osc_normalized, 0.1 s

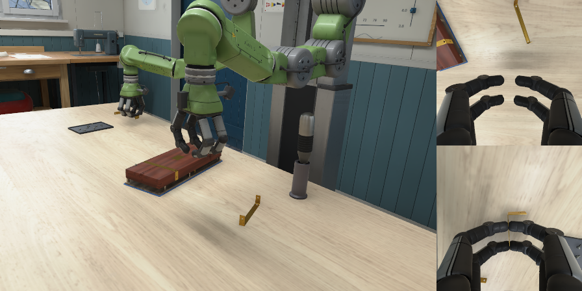R 320 -570 31, 0 -1 -100, 94 35 -1, 0, tips 18 -7 130, 18 6 130, -18 6 130, -18 -6 130. L 581 242 166, 0 -1 -100, -1 100 -1, 16, tips 19 16 130, 18 -16 131, -18 -16 131, -18 16 130. Base. Camera 1005 799 423, -62 -72 -32, -77 64 5

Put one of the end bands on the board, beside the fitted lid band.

[-0.001, 0.002, 0.014, 0.000, 0.000, 0.000, 1.00, 0.000, 0.000, 0.000, 0.000, 0.000, 0.000, 0.000, 0.000, 0.000, 0.000, 0.000, 0.000, 0.000, 0.000, 0.000, 0.000, 0.000, 0.000, 0.76, 0.000, 0.000, 0.000, 0.000, 0.000, 0.000, 0.000, 0.000, 0.000, 0.000, 0.000, 0.000, 0.000, 0.000, 0.000]
